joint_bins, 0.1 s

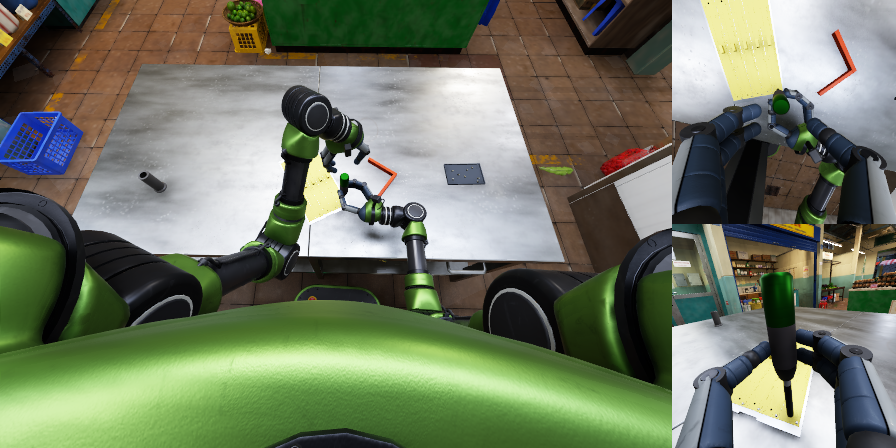R joints 0 -9 92 91 -91 -8, 481 -5 887, 64 77 2, 77 -64 0, 23, tips 0 -21 144, 12 19 145, -12 19 146. L joints -22 18 125 32 -106 145, 485 1 1025, 11 -4 -99, 26 -96 7, 50, tips 0 34 145, 12 -33 146, -12 -33 146. Torso joints 597. Base. Camera 88 3 1577, 36 2 -93, 6 -100 0

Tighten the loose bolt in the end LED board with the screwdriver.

128 128 128 128 128 128 17 128 128 128 128 128 128 128 128 128 128 126 122 127 131 126 101 128 128 128 128 128 128 128 128 128 128 128 128 128
